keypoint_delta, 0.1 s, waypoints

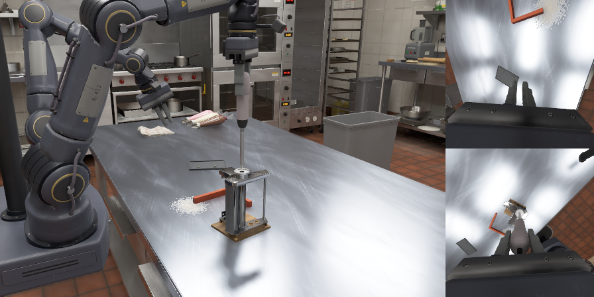R 46 142 935, 0 100 0, -34 0 -94, 35. L -190 304 1302, 37 91 19, -85 42 -34, 10. Base. Camera 529, 0 30 96, 100 0 0

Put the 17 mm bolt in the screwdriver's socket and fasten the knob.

R499499500498500490505500509 L496482536473507481471515492 B500500500
